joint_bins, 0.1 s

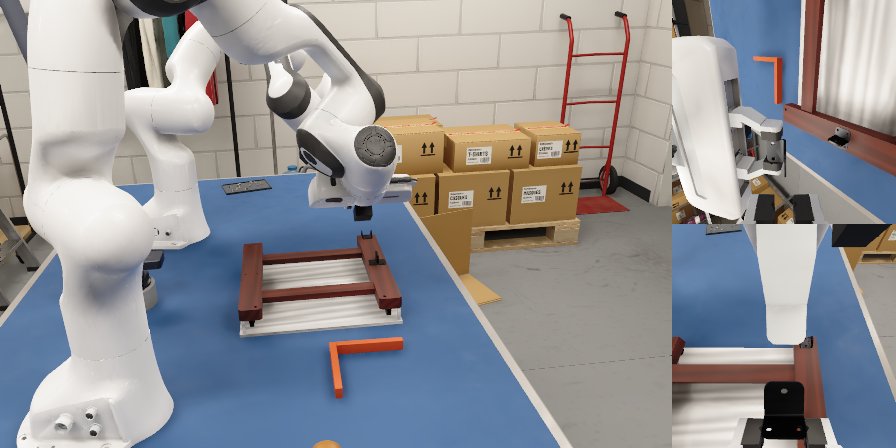R joints 36 8 -4 136 88 42 -131, 480 -15 197, 0 78 -63, 100 0 0, 25. L joints -61 54 84 146 -20 12 30, 481 49 231, 0 -78 -63, 0 63 -78, 12. Camera 319 -1138 618, 9 92 -38, 99 -11 -3

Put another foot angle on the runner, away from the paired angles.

128 128 128 128 128 128 128 68 131 128 126 127 128 126 128 38
